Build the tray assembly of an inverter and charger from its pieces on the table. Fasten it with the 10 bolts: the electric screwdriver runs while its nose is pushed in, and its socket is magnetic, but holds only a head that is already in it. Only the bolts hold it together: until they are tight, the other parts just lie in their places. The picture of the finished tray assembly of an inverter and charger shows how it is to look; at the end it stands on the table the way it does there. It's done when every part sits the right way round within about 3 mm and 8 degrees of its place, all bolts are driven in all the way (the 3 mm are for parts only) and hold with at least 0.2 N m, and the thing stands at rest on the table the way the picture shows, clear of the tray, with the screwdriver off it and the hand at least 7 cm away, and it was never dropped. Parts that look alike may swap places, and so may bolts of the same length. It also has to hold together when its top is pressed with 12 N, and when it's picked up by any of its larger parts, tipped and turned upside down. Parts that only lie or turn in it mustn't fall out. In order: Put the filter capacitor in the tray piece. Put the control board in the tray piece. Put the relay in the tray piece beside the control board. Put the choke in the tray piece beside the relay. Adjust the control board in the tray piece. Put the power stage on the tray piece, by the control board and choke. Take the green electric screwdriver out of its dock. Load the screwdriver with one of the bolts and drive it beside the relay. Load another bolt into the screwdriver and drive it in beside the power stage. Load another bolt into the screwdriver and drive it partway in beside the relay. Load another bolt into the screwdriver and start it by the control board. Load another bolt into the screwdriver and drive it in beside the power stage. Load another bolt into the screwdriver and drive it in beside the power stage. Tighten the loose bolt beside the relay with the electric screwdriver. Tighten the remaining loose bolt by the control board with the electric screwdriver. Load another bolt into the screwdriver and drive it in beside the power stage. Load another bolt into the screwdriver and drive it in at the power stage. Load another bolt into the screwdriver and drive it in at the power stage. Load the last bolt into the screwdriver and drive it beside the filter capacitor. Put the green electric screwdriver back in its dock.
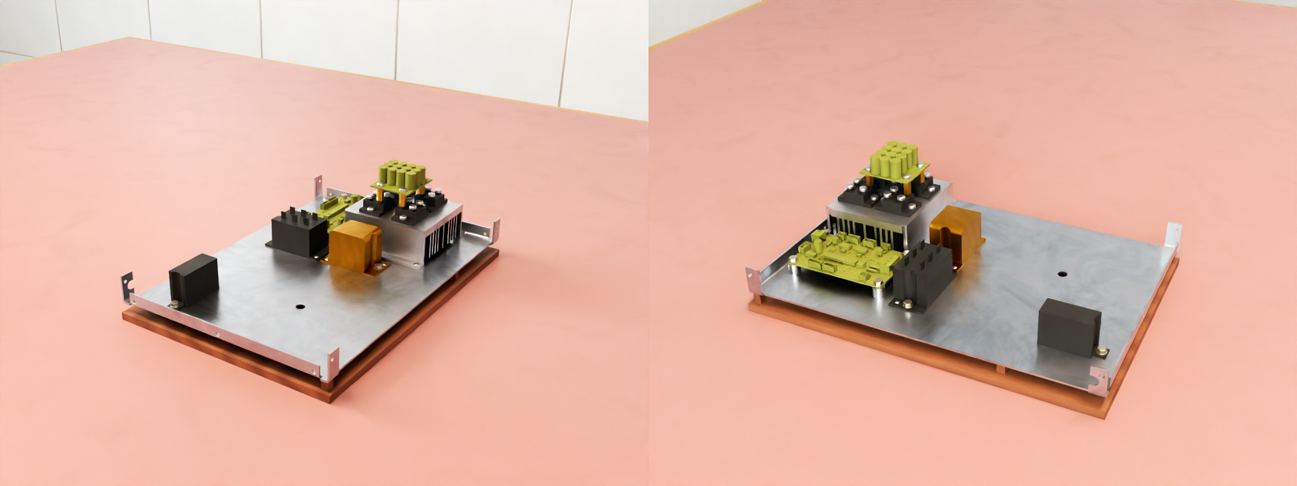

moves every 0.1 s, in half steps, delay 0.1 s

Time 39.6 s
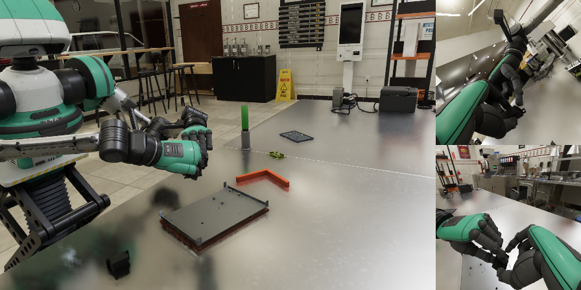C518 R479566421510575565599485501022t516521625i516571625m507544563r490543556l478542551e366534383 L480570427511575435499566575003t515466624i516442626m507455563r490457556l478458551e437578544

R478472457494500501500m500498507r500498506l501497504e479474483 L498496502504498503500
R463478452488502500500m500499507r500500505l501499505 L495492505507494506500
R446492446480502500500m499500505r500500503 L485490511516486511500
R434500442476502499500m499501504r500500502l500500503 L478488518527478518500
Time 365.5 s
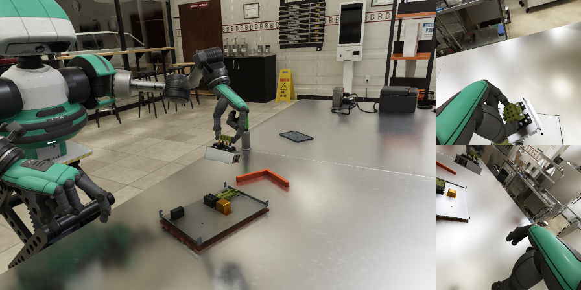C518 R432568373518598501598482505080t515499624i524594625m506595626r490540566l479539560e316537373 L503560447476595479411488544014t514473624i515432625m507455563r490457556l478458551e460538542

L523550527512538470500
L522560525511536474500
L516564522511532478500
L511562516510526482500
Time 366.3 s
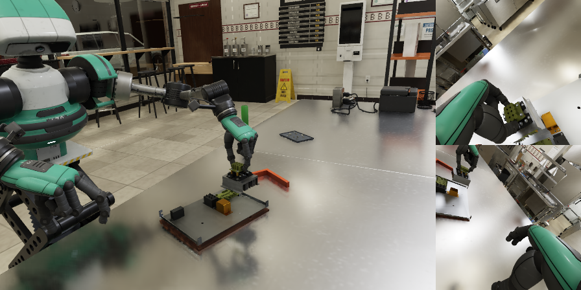C518 R432568373518598501598482505080t515499624i524594625m506595626r490540566l479539560e317537373 L509583454496600497430500572015t515473624i515432625m507455563r490457556l478458551e458546550

Re498494500 L502544502505508495500
L502538502503506495500
L500526500501506496500
L498520502
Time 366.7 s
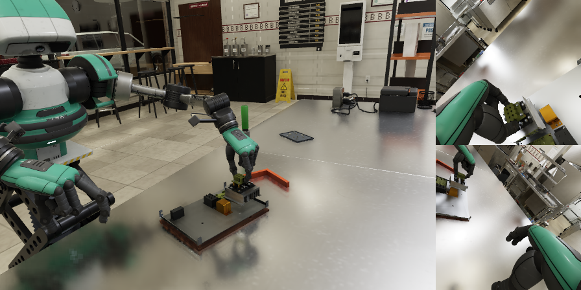C518 R432568373518598501598482505080t515499624i524594625m506595626r490540566l479539560e316537373 L509592455500600500434500575015t515473624i515432625m507455563r490457556l478458551e457547550

L500508500
hold
hold
hold
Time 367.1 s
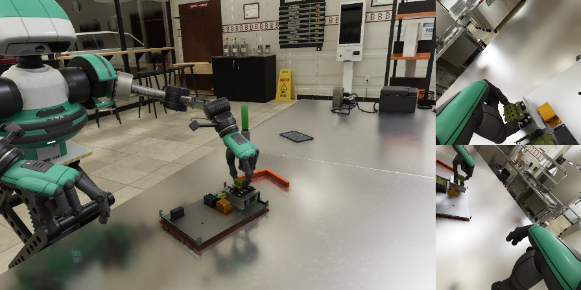C518 R432568373518598501598482505080t515499624i524594625m506595626r490540566l479539560e316537373 L510593455500600500435500576015t515473624i515432625m507455563r490457556l478458551e457548550

hold
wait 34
Lt503466485
hold
hold
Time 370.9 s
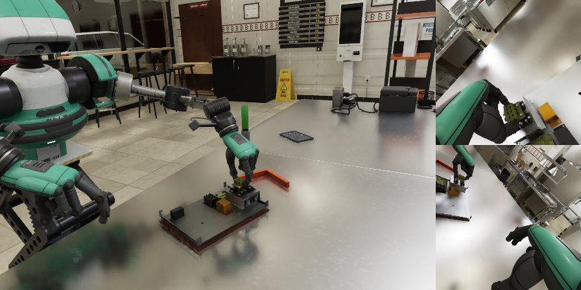C518 R432568373518598501598482505080t515499624i524594625m506595626r490540566l479539560e316537373 L510593455500600500435500576014t514473624i515432625m507455563r490457556l478458551e457548550

Lt504466486
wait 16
L498500502
L498504502500502500500
L498508502
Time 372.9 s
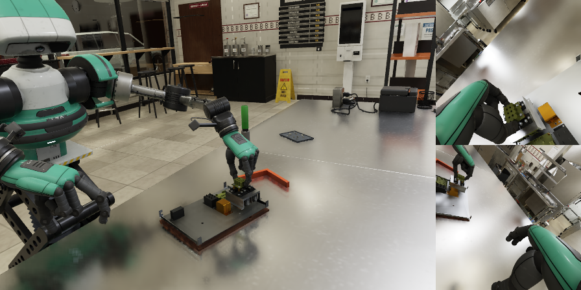C518 R432568373518598501598482505080t515499624i524594625m506595626r490540566l479539560e316537373 L509594455500600500435500576014t514473624i515432625m507455563r490457556l478458551e457548550

L498510502500502500500
L498508502
L500504502
hold
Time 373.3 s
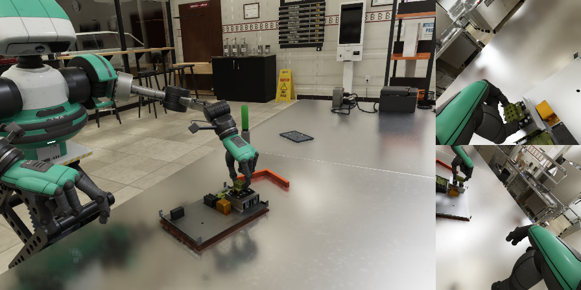C518 R432568373518598501598482505080t515499624i524594625m506595626r490540566l479539560e316537373 L509596455500600500436500577014t514473624i515432625m507455563r490457556l478458551e457549550

L500500500t505466486
hold
L498498500
hold
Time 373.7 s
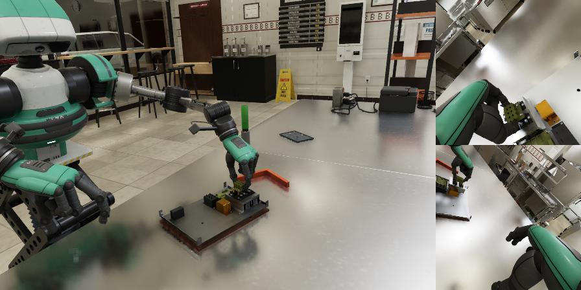C518 R432568373518598501598482505080t515499624i524594625m506595626r490540566l479539560e316537373 L509596455500600500436500577015t515473624i515432625m507455563r490457556l478458551e456549550

hold
hold
hold
hold
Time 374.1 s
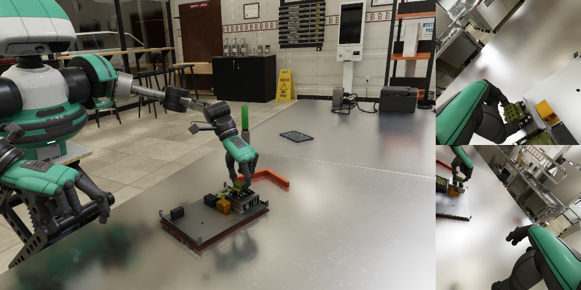C518 R432568373518598501598482505080t515499624i524594625m506595626r490540566l479539560e316537373 L509596455500600500436500576015t515473624i515432625m507455563r490457556l478458551e456549550

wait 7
Lt503466485
hold
hold
Lt504466486
hold
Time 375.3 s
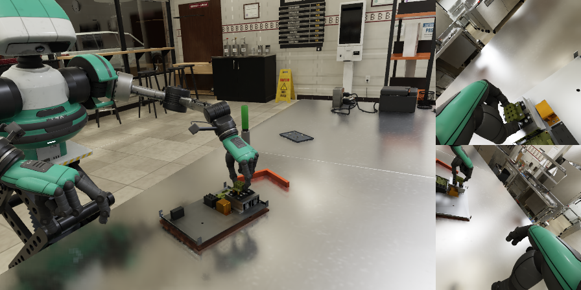C518 R432568373518598501598482505080t515499624i524594625m506595626r490540566l479539560e316537373 L509596455500600500436500576014t514473624i515432625m507455563r490457556l478458551e456549550

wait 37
L500498500498502500500
L500500500
hold
L498500502
L495500503
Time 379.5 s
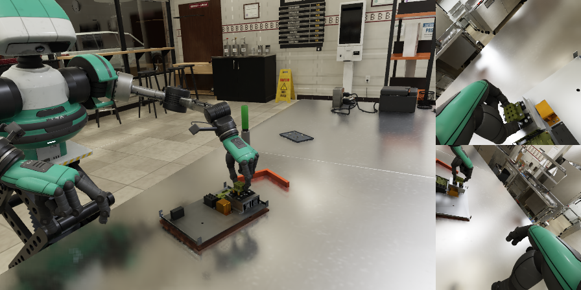C518 R432568373518598501598482505080t515499624i524594625m506595626r490540566l479539560e316537373 L509596455500600499436501577014t514473624i515432625m507455563r490457556l478458551e456549551

L493500505
L495500505
L497500504
L500500500
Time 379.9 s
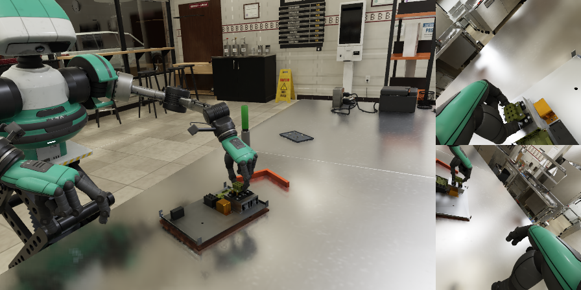C518 R432568373518598501598482505080t515499624i524594625m506595626r490540566l479539560e316537373 L508597456500600499436501577010t515470623i515435624m507455563r490457556l478458551e456549552

L500498500t504467486i506533485
hold
hold
hold
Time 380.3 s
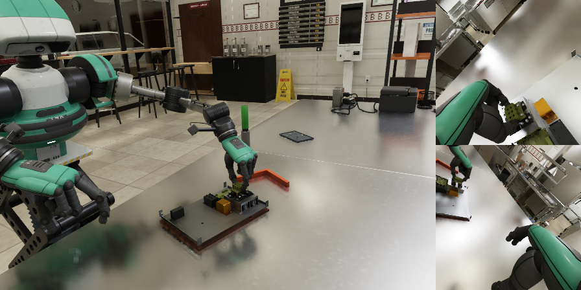C518 R432568373518598501598482505080t515499624i524594625m506595626r490540566l479539560e316537373 L508597456500600499436501577010t515470623i516435625m507455563r490457556l479458551e456549552

hold
hold
hold
hold
hold
hold
hold
hold
hold
hold
hold
hold
hold
Lt504467486
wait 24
Lt505467485
hold
hold
hold
hold
hold
hold
hold
hold
hold
hold
hold
hold
hold
hold
hold
hold
L498500500t504473490i504527489
Lt501489497i501511497
Lt500501500i501500500
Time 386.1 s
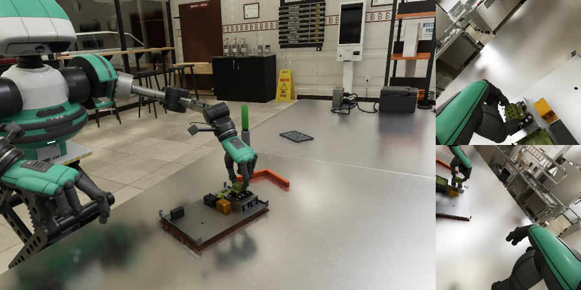C518 R432568373518598501598482505080t515499624i524594625m506595626r490540566l479539560e316537373 L508597456500600499436501577011t515471624i515434625m507455563r490457556l479458551e456549552

Li501499500
Lt501501500i501499500
Lt501501500i501499500
Lt500502500i500498500
Lt500511500i500491500m500501504r500501504l500501503
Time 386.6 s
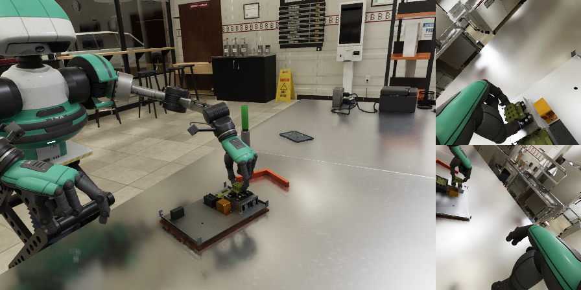C518 R432568373518598501598482505080t515499624i524594625m506595626r490540566l479539560e316537373 L508597456500600499436501577015t516473624i516431625m507455563r490457556l479458551e456549552

Lt499509500i499491500m500502507r500502506l500502504
Li499495500m500502507r500502507l500501504
Lt499503500m499500506r500501505l500501505
L500498500m499499504r500500504l500501504
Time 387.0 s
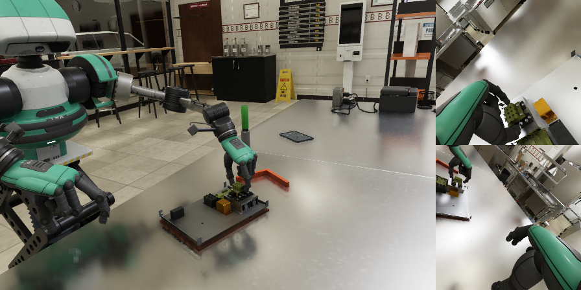C518 R432568373518598501598482505080t515499624i524594625m506595626r490540566l479539560e316537373 L508597456500600499436501577027t515483624i515423625m506457572r490460564l479460557e456549552

L500494500m500499503l500501503
L500486502i500499500l500501502
L500476502m500500501
L500466500
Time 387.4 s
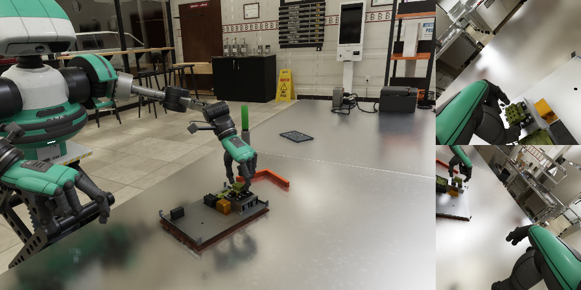C518 R432568373518598501598482505080t515499624i524594625m506595626r490540566l479539560e316537373 L508593456500600499436501577029t515483624i515423625m506456574r490459566l479461560e456549552

L500458500
L500458500
L502464500
L500478500
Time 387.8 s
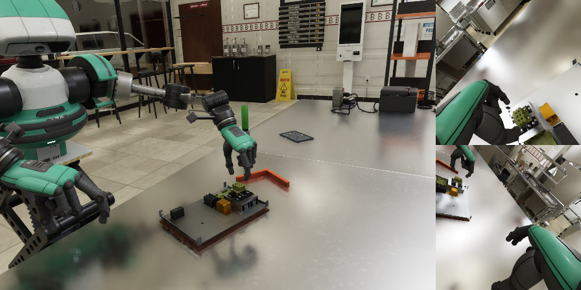C518 R432568373518598501598482505080t515499624i524594625m506595626r490540566l479539560e316537373 L508586456500600499436501577029t515483624i515423625m506456574r490459566l479461560e457546552

hold
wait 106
B500501500
B500504500
B500510500
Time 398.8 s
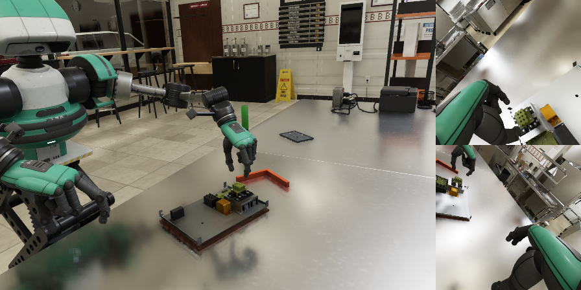C518 R432568373518598501598482505080t515499624i524594625m506595626r490540566l479539560e317537374 L508585456500600499436501577029t515483624i515423625m506456574r490459566l479461560e458546552

B500517500
L503500505498500502500 B500523500
B500529500
B500535500
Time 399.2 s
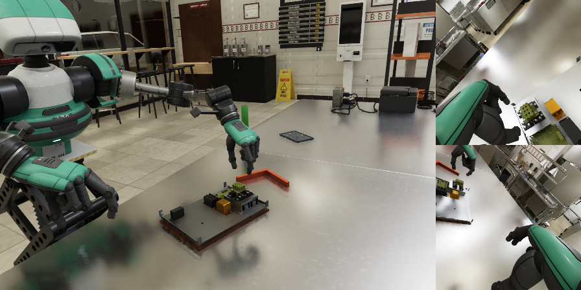C518 R437568381518598501598482505080t515499624i524594625m506595626r490540566l479539560e322537382 L513585464499600498436501577029t515483624i515423625m506456574r490459566l479461560e462546560

B500541500
B500545500
B500550500
B500555500
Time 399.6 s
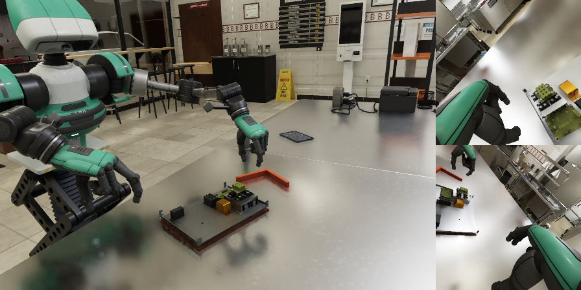C518 R445568394518598501598482505080t515499624i524594625m506595626r490540566l479539560e331537397 L522585477499600498436501577029t515483624i515423625m506456574r490459566l479461560e472546576

B500559500
B500562500
B500565500
B500568500
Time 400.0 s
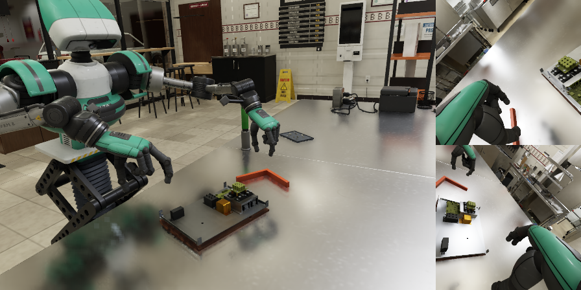C518 R458568415518598501598482505080t515499624i524594625m506595626r490540566l479539560e345537419 L535585498499600498436501577029t515483624i515423625m506456574r490459566l479461560e486546597

B500569500
B500570500
B500571500
B500572500
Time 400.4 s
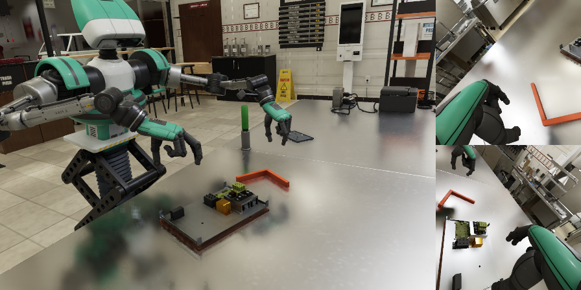C518 R474568440518598501598482505080t515499624i524594625m506595626r490540566l479539560e360537444 L550585523499600498436501577029t515483624i515423625m506456574r490459566l479461560e501546622

B500571500
B500570500
B500568500
B500566500
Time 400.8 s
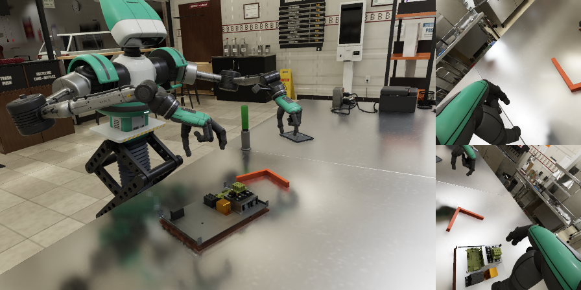C518 R491568468518598501598482505080t515499624i524594625m506595626r490540566l479539560e376537469 L568585551499600498436501577029t515483624i515423625m506456574r490459566l479461560e516546647

B500563500
B500560500
B500556500
B500552500
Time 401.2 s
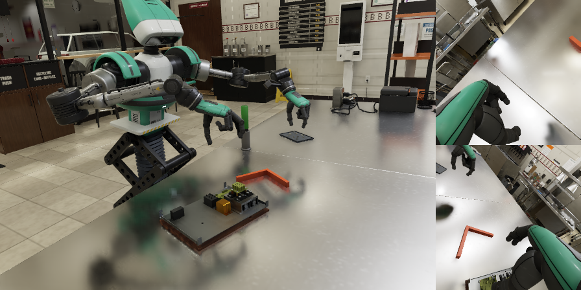C518 R503568487518598501598482505080t515499624i524594625m506595626r490540566l479539560e389537490 L580585570499600498436501577029t515483624i515423625m506456574r490459566l479461560e530546669

B500548500
B500542500
B500537500
B500531500
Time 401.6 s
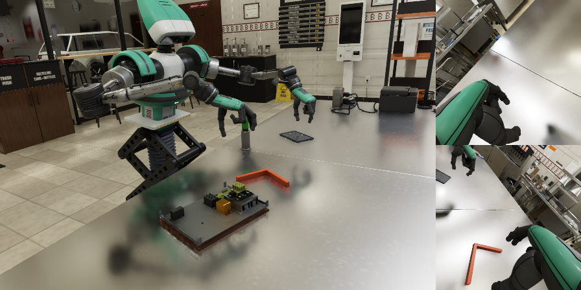C518 R514568505518598501598482505080t515499624i524594625m506595626r490540566l479539560e399537505 L591585588499600498436501577029t515483624i515423625m506456574r490459566l479461560e539546684

B500525500
B500519500
B500513500
B500506500
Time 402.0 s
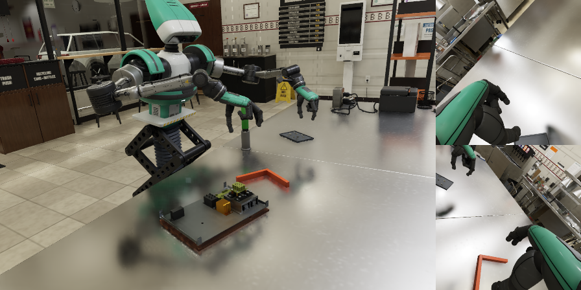C518 R519568512518598501598482505080t515499624i524594625m506595626r490540566l479539560e403537513 L595585595499600498436501577029t515483624i515423625m506456574r490459566l479461560e544546691

hold
hold
hold
hold
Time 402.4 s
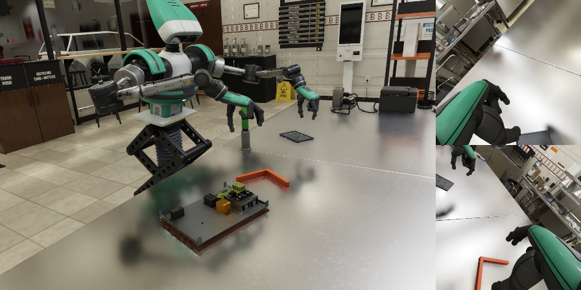C518 R519568512518598501598482505080t515499624i524594625m506595626r490540566l479539560e403537513 L595585595499600498436501577029t515483624i515423625m506456574r490459566l479461560e544546691

hold
hold
hold
hold
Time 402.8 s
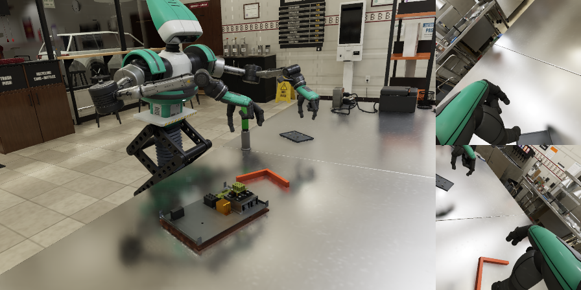C518 R519568512518598501598482505080t515499624i524594625m506595626r490540566l479539560e403537513 L595585595499600498436501577029t515483624i515423625m506456574r490459566l479461560e544546691

hold
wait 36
Rt505503501i499499499
Rt530519500i499494496m500497498r500501504
Rt552547488i499485489m499494493r499505515l498501506
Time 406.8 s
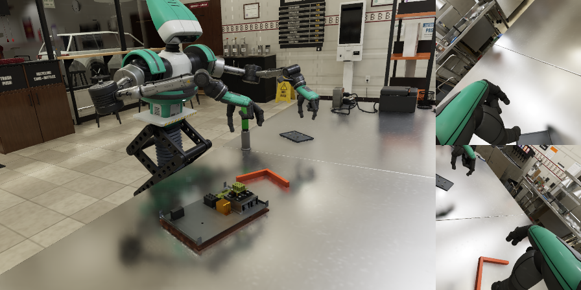C518 R519568512518598501598482505073t526504626i523591624m506594625r490540567l479539560e403537513 L595585595499600498436501577029t515483624i515423625m506456574r490459566l479461560e544546691

Rt548571469i500488483m499494491r497519528l494510520
Rt519575457i500493486m499495491r497530531l491522527
Rt497552466i500503493r498527521l489525522
Rt492523483i500502496m500498496l493517509
